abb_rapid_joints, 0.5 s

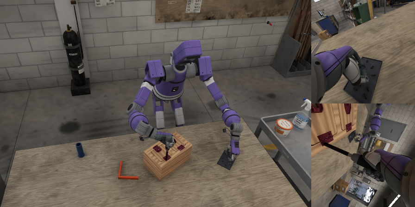R joints 82 39 -21 68 99 -72 -134, 689 -241 301, 88 29 -37, -35 93 -10, 0, tips 64 96 78, 21 30 73, 6 27 60, -11 24 59. L joints 62 26 -22 72 45 -59 9, 639 204 36, -2 -27 -96, -99 10 -1, 7, tips 18 -31 106, 18 -63 107, 6 -43 74, -10 -41 66. Torso joints 416. Base. Camera 1487 -604 1386, -73 22 -64, 27 96 3
T_ROB_R: MoveAbsJ [82.2,38.8,-21.1,68.3,98.8,-71.5,-133.7], vmax, fine, tool0;
T_ROB_R: g_MoveTo 0.0;
T_ROB_R: Set_thumb [64.4,96.0,78.4];
T_ROB_R: Set_index [20.8,30.2,73.4];
T_ROB_R: Set_middle [5.7,27.1,60.4];
T_ROB_R: Set_ring [-11.0,24.1,59.3];
T_ROB_L: MoveAbsJ [62.4,26.3,-22.5,71.9,44.9,-59.4,8.5], vmax, fine, tool0;
T_ROB_L: g_MoveTo 7.2;
T_ROB_L: Set_thumb [17.5,-30.8,106.5];
T_ROB_L: Set_index [18.1,-62.9,107.5];
T_ROB_L: Set_middle [6.4,-43.2,73.7];
T_ROB_L: Set_ring [-9.8,-40.6,66.0];
Set_torso [415.9];
Set_base [0.0,0.0,0.0];

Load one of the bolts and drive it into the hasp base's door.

T_ROB_R: MoveAbsJ [82.3,38.7,-21.3,68.6,98.5,-71.5,-133.4], vmax, fine, tool0;
T_ROB_R: Set_thumb [64.6,95.2,80.2];
T_ROB_R: Set_index [21.4,30.1,68.4];
T_ROB_R: Set_middle [5.0,30.2,59.6];
T_ROB_R: Set_ring [-11.4,27.7,53.6];
T_ROB_L: MoveAbsJ [62.4,26.3,-22.5,72.0,44.9,-59.4,8.5], vmax, fine, tool0;
T_ROB_L: Set_thumb [17.7,-31.0,106.4];
T_ROB_L: Set_index [18.1,-63.1,107.3];
T_ROB_L: Set_middle [6.2,-43.3,73.4];
T_ROB_L: Set_ring [-9.8,-40.6,66.1];
Set_base [-0.2,0.0,0.0];
